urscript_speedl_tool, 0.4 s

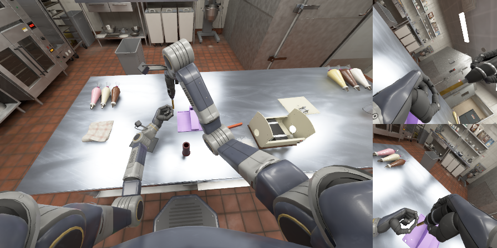R -67 366 459, -2 100 2, -24 -3 97, 27, tips 16 28 124, 24 70 125, 7 70 124, -10 43 56, -22 42 51. L -67 502 470, 94 -22 25, 26 2 -96, 0, tips 18 -38 106, 19 -50 108, 7 -45 63, -10 -43 56, -22 -42 51. Base. Camera 672, 0 80 59, 100 0 0

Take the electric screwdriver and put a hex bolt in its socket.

speedl(in_tool([0.000, 0.000, 0.000, 0.00, 0.00, 0.00]), a=5) # right
rq_move(222) # right
set_thumb([0.003, 0.000, -0.001]) # right
set_index([0.000, 0.000, 0.000]) # right
set_middle([0.000, 0.000, 0.000]) # right
set_ring([0.000, 0.000, 0.000]) # right
set_little([0.000, 0.000, 0.000]) # right
speedl(in_tool([0.001, 0.005, 0.003, 0.00, 0.00, 0.00]), a=5) # left
rq_move(254) # left
set_thumb([0.000, 0.000, 0.000]) # left
set_index([0.000, 0.000, 0.000]) # left
set_middle([0.000, 0.000, 0.000]) # left
set_ring([0.000, 0.000, 0.000]) # left
set_little([0.000, 0.000, 0.000]) # left
set_base([0.000, 0.000, 0.000])
